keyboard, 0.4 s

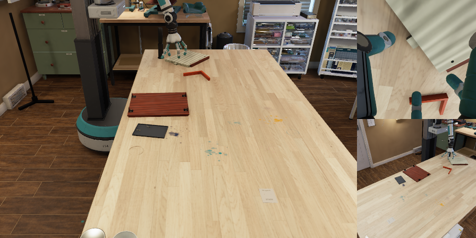R -18 666 1978, 14 99 -6, 80 -15 -58, 102, tips 0 -59 147, 111 -37 131, 35 48 147, -35 48 147, -110 -36 132. Base. Camera 1505, 0 52 86, 100 0 0

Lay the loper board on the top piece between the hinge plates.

> a2 f2 w2 i5 e29 x15 thumb 0 6 0 middle -4 -5 0 ring 4 -6 0
